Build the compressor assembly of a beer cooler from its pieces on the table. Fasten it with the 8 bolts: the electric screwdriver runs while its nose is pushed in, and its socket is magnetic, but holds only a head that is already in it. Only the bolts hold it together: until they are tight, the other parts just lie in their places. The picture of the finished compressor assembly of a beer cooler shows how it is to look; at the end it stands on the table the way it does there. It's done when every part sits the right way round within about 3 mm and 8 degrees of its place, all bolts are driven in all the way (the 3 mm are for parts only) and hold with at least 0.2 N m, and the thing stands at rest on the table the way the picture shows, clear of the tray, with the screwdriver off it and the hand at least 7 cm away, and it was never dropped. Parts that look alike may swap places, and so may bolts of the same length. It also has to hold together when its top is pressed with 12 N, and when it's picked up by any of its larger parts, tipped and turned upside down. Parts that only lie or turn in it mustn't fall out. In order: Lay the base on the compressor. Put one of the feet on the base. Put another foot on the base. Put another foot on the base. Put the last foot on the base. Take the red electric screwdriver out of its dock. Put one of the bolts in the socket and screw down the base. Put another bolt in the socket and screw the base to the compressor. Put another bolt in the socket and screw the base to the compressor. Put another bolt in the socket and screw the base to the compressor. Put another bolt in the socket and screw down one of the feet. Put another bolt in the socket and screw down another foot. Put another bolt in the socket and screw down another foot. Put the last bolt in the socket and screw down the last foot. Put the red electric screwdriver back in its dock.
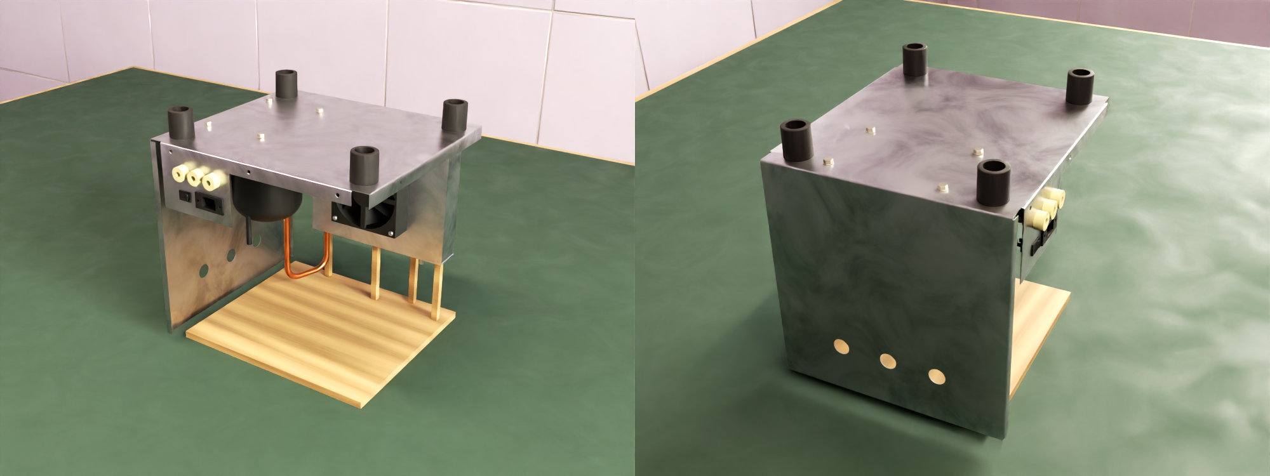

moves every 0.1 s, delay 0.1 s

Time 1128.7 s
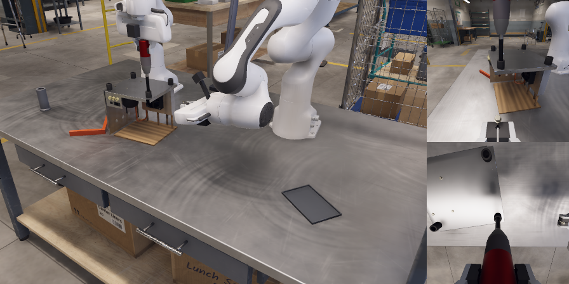C529 R447576546499600501581501442034e428497661 L477611521420515558558500581002e578507530

hold
R499504501
hold
hold
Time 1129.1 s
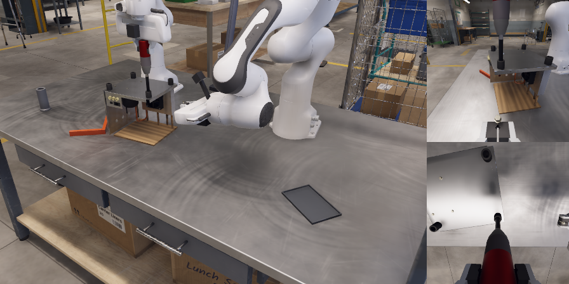C529 R446576546500600501581501442034e428497661 L477611521420515558558500581002e578507530

hold
hold
hold
hold
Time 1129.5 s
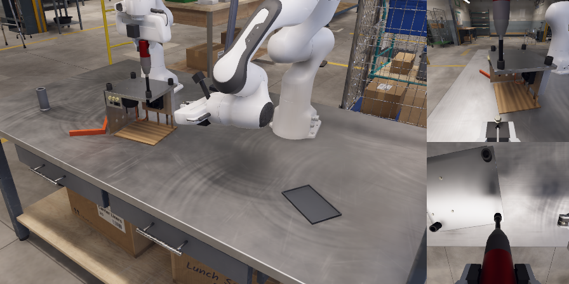C529 R446576546500600501581500442034e428497661 L477611521420515558558500581002e578507530

hold
hold
hold
R500503500500500500500
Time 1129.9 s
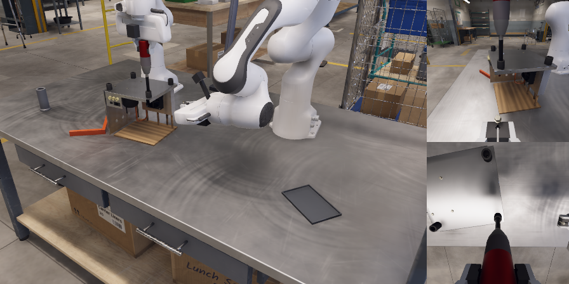C529 R446576546500600501581500442034e428497661 L477611521420515558558500581002e578507530

hold
hold
hold
R500502501
R500500501
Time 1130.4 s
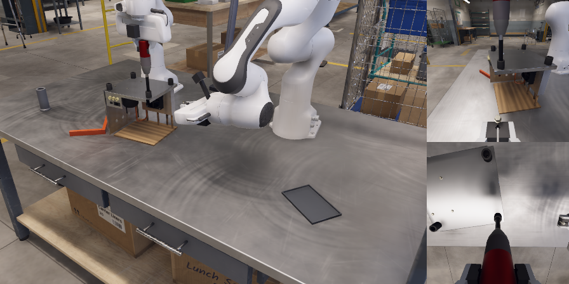C529 R446576546500600501581501442034e428497661 L477611521420515558558500581002e578507530

R500499501
R500499500
hold
hold
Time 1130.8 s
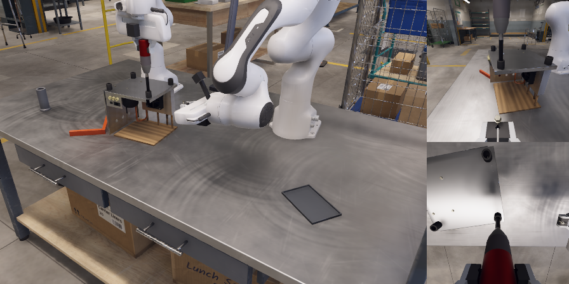C529 R446575546500600501582501442034e428497661 L477611521420515558558500581002e578507530

hold
hold
hold
hold
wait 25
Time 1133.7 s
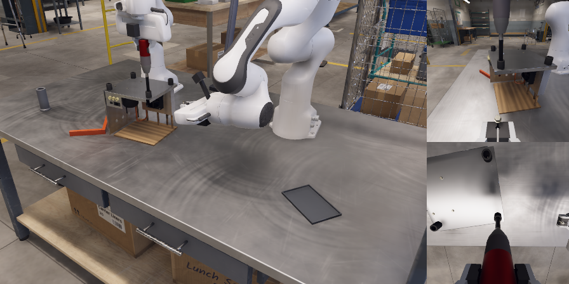C529 R446575546500600501582500442034e428497661 L477611521420515558558500581002e578507530

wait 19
R500499500
R501494500
R501488500
R501480499
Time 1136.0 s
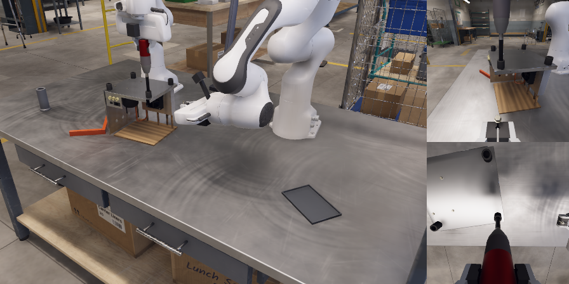C529 R447575546500600500582501442034e428497661 L477611521420515558558500581002e578507530

R500477499
R500477500e493500502
R501479499 L500500500500500499500
R508487494
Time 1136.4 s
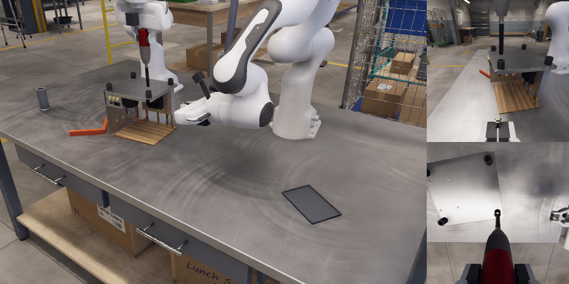C529 R447566546500600501581500442034e426497663 L477611521420515558558500581002e578507530

R517494487
R526499480
R531498475
R534497474
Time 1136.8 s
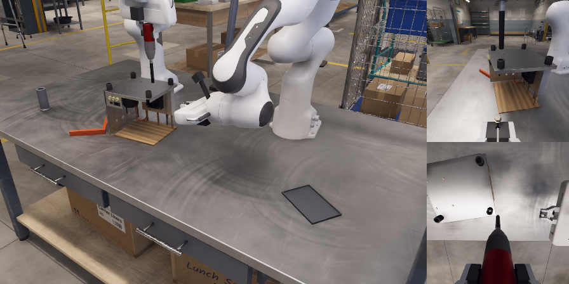C529 R453563541500600501581500442034e433498658 L477611521420516558558500581002e578507530

R535496473
R535495471
R534497472e534521473
R528501477
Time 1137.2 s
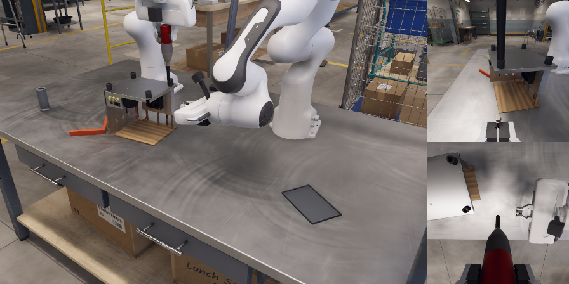C529 R468561529500600501581501442034e448504647 L477611521420516558558500581002e578507530

R522507484
R511512491
R503514497
R499508500
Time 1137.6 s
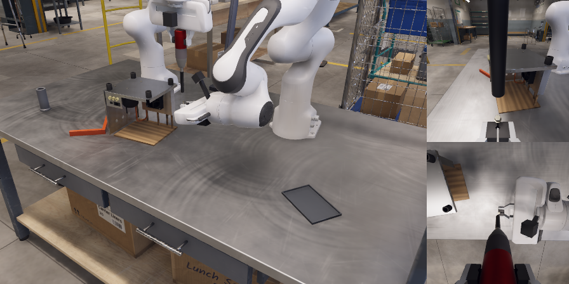C529 R477564521499600501582501442034e457511639 L477611521420516558558500581002e578507530

hold
R500499501
hold
hold
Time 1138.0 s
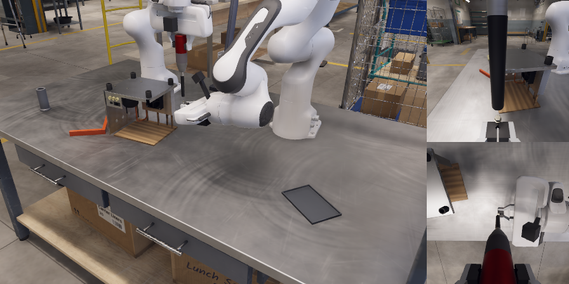C529 R477567521500600501581501442034e457510639 L477611521420516558558500581002e578507530

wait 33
R500499500500501500500
R500500500500504500500
R500501500500508500500
R500502500500512500500
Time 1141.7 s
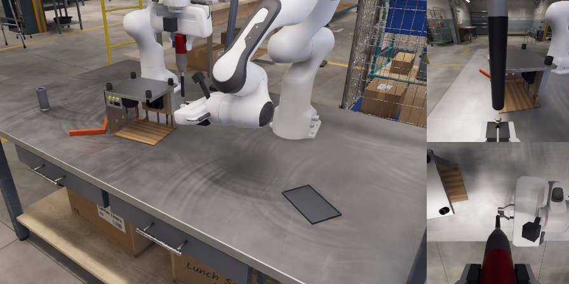C529 R477567521500600501580500440034e457510639 L477611521420516558558500581002e578507530

R501503500500514500500
R501504500500515500500
R500504500500516500500
R500504499500516500500
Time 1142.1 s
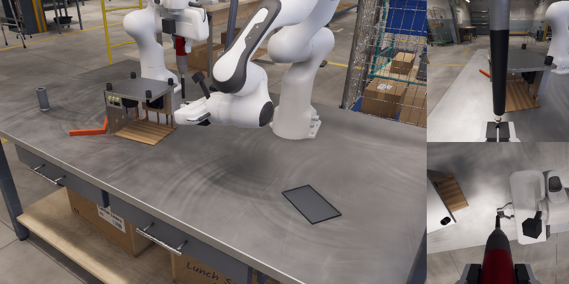C529 R478568521500600501566500425034e457511639 L477611521420516558558500581002e578507530

R501504499500516500500
R501503500500515500500
R500502500500513500500e505502501
R499501500500510500500
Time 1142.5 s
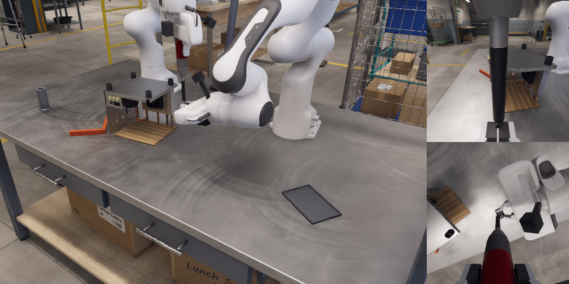C529 R478570521500600501546500411034e458511639 L477611521420516558558500581002e578507530

R500501500500500500500 L500499500
R500501500500477500500
R499501500500456500500
R499501501500448500500
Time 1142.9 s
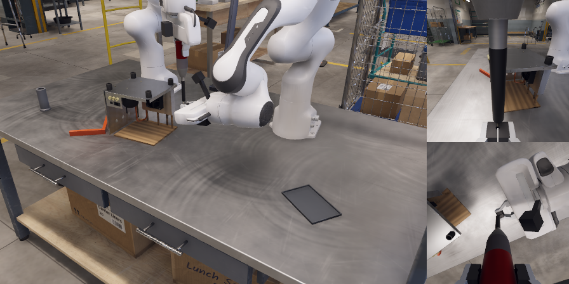C529 R478570521500600501551500414034e459511639 L477611521420516558558500581001e578507531

R500501501500447500500
R500501501500448500500e496498500
R500499500500461500500
R500499500500501500500
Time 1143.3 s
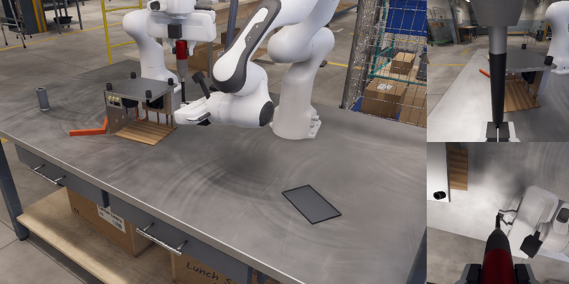C529 R477571522500600500597500477034e456510639 L477611521420516558558500581001e578507531

R500499500500537500500
R500500500500552500500
R500500500500553500500e509503501
R500500500500552500500
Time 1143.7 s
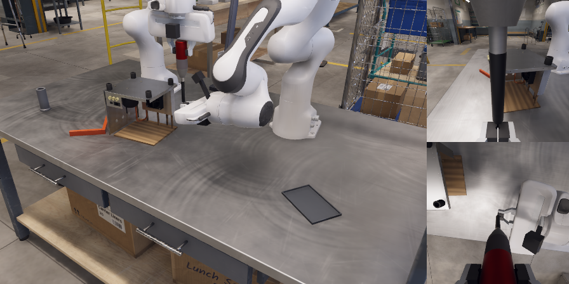C529 R477571521500600500584500445034e456510639 L477611521420516558558500581001e578507531

R501500500500545500500
R501500500501525500500
R501500500501507500500
hold
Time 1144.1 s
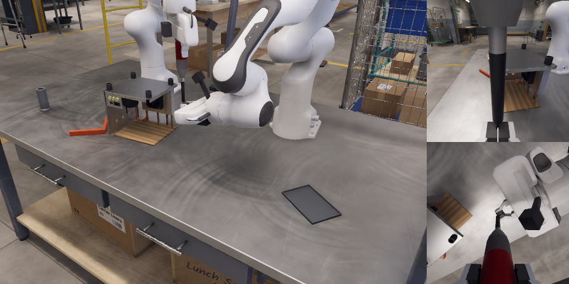C529 R478571521500600500536500407034e459511639 L477611521420516558559500581002e578507531

R500500500500500499500
hold
hold
hold
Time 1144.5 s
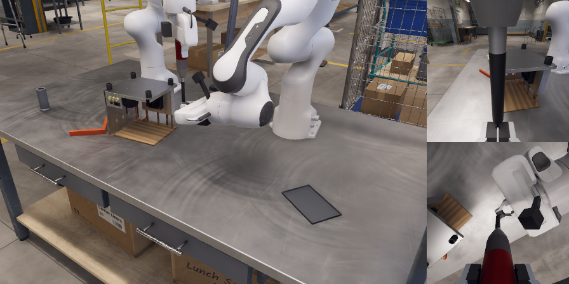C529 R478571521500600500536500407034e459511639 L477611521420516558558500581002e578507531

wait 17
L500500500500500500514
L500500500500500500510
hold
hold
hold
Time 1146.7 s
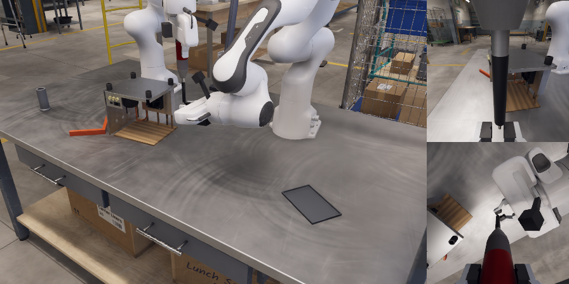C529 R478571521501600501536500407034e459511639 L477611521420516558558500581012e578507531

hold
R500498500
R500495500
R500492500500501500500
R500491500
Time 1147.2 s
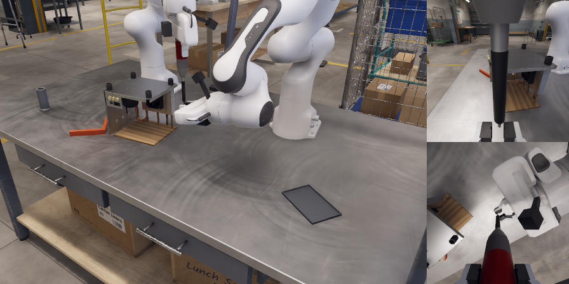C529 R478570521501600501536500407034e459511639 L477611521420516558558500581012e578507531

R500492500
R500495500
hold
hold
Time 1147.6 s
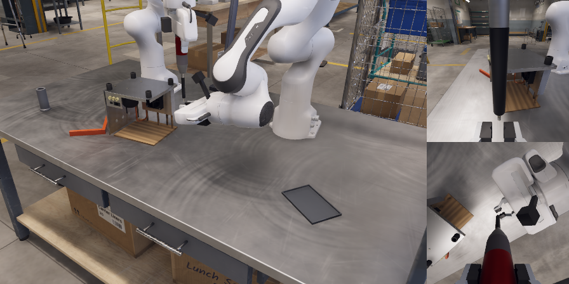C529 R478568521501600501535500406034e459511639 L477611521420516558558500581012e578507531

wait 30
L500500500500500500518
R499494502500499500500 L506499495
R498487506500498500500 L516497488e508498504
R494486519500494500500 L527495480
R488492536500490501500 L536493475
R485497546500487500500 L534493476
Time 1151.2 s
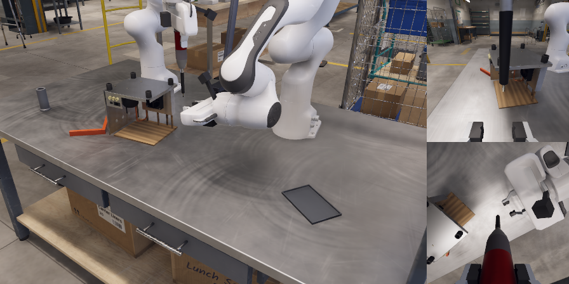C529 R477564525500600501539500408034e456508643 L483610517420516558558500581030e580506532

R485499549500485500500 L526495481
R485498549501485500500 L515498490
R487497549501485500500 L506499496
R486497549501485500500e436497527
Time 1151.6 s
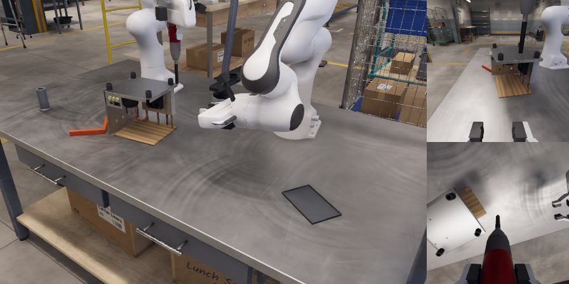C529 R470564545500600500557500418034e434498659 L495608508420516558558500581030e583505535

R485498549501485500500
R486499548501486500500
R487500546501486500500e453511526 L500500500
R490502536501489500500
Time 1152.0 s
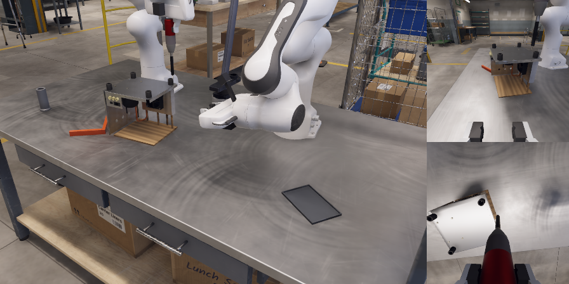C529 R465563566500600500574500433034e408498672 L495608508420516558559500581030e583505535

R494506521501494500500
R498506510501498501500
R498502503
hold
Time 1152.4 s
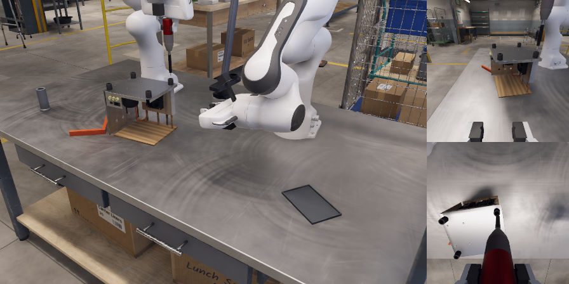C529 R462566577500600500581500442034e398501678 L495608508420516558559500581030e583505535

hold
hold
hold
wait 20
R500501500
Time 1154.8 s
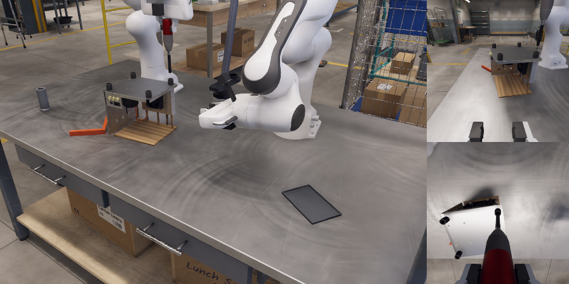C529 R462566577500600500581500442034e398501678 L495608508420516558558500581030e583505535

R500505500
R500509500
R500510500
R500509500e498501497
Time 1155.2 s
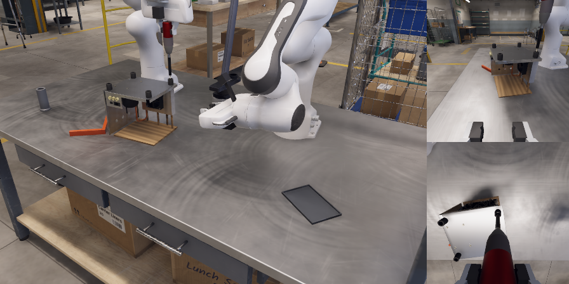C529 R462569577500600501581500442034e399501678 L495608508420516558558500581030e583505535

R500508500
R500506500
R500505500
R500503501
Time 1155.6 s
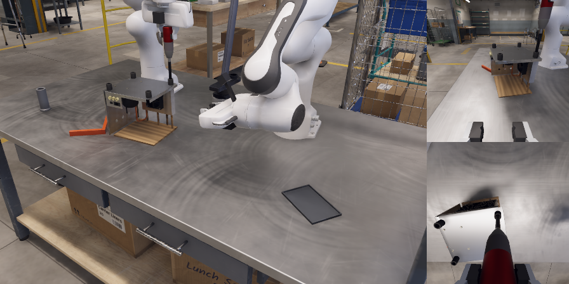C529 R462572577500600500581500442034e398501677 L495608508420516558558500581030e583505535

R500501501
hold
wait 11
R500501499
R500502499
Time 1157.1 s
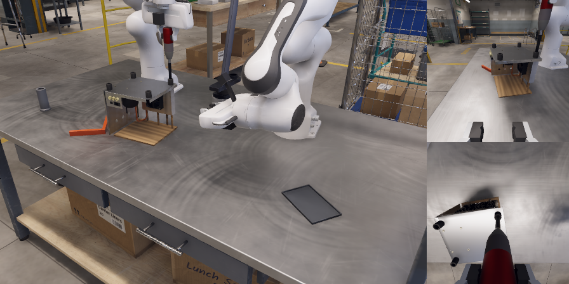C529 R462573577500600500581500442034e398501677 L495608508420516558558500581030e583505535

R500503500
hold
R500501501
R500501500
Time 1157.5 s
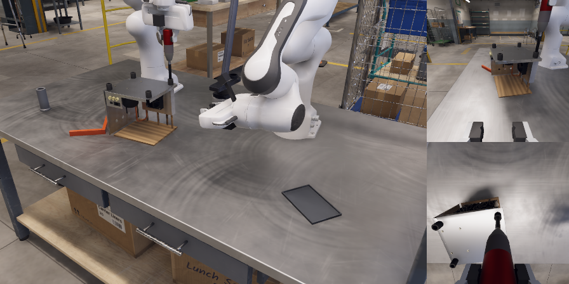C529 R462574577500600500581500442034e399501677 L495608508420516558558500581030e583505535

hold
hold
hold
hold
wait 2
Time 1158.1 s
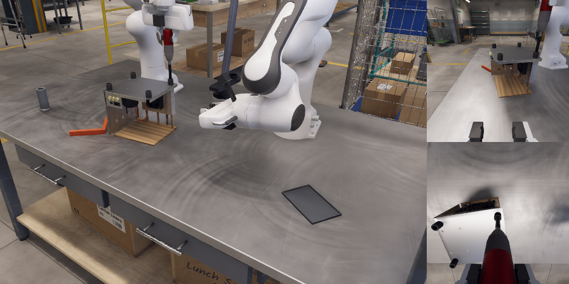C529 R462574577500600500581500442034e399501677 L495608508420516558558500581030e583505535

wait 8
R500503501
R500505501
R500505501
R500504500
hold
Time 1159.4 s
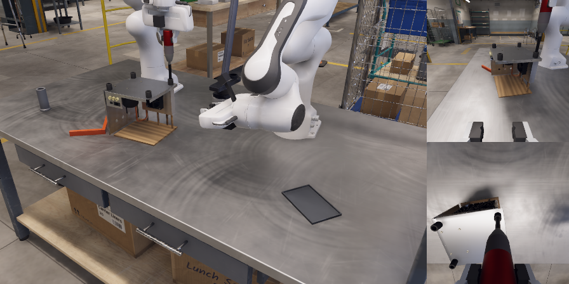C529 R462575577500600500581500442034e399501677 L495608508420516558558500581030e583505535

hold
hold
hold
hold
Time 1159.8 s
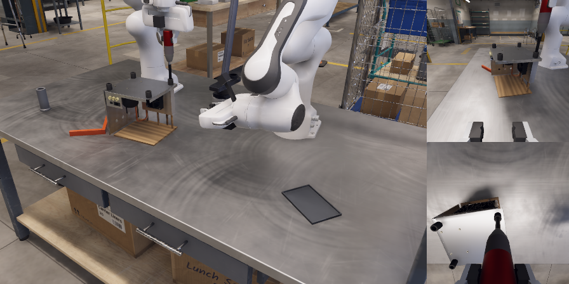C529 R462575577500600500581500442034e399501677 L495608508420516558558500581030e583505535

R499503500
R499504500
hold
hold
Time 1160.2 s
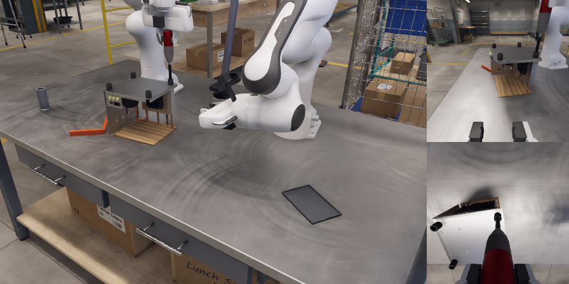C529 R462575577500600500581500442034e399501677 L495608508420516558558500581030e583505535

hold
hold
hold
R500503501
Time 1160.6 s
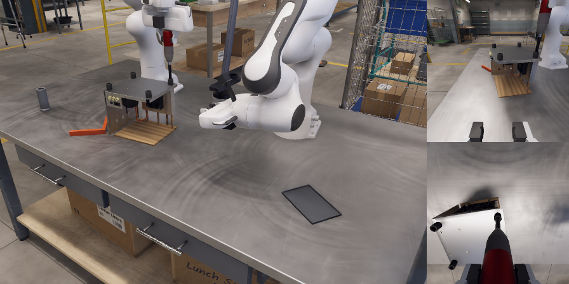C529 R462575577500600500581500442034e399501677 L495608508420516558558500581030e583505535

hold
R500503500
hold
hold
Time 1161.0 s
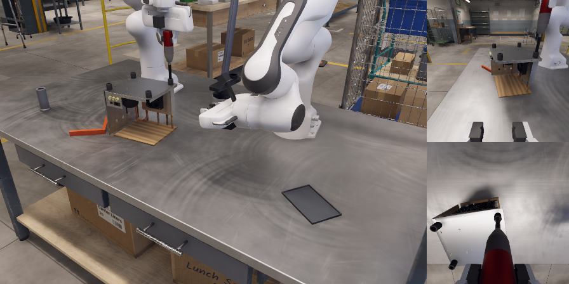C529 R462575577500600500581500442034e399501677 L495608508420516558558500581030e583505535

R500503501
hold
hold
R500503500
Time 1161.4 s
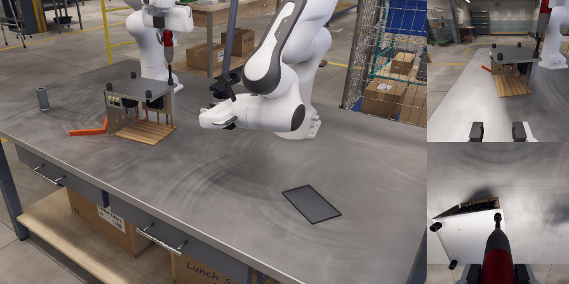C529 R462576577500600500581500442034e399501677 L495608508420516558558500581030e583505535

hold
R500504500
hold
hold
